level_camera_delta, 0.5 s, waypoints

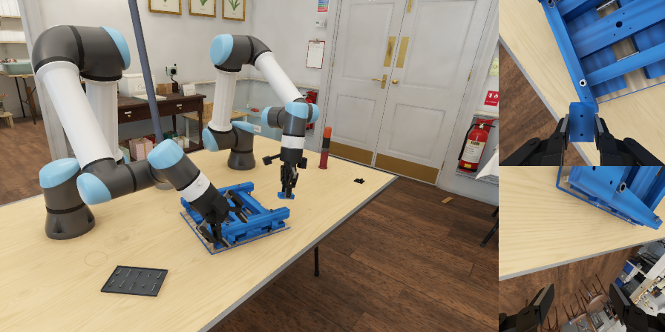R -22 477 702, 61 79 6, 51 -45 73, 76. L 147 478 953, -7 97 -21, -16 20 97, 32. Camera 624, 1 38 92, 100 -4 0

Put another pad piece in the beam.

R411502421506522518500 L491532498526455497492
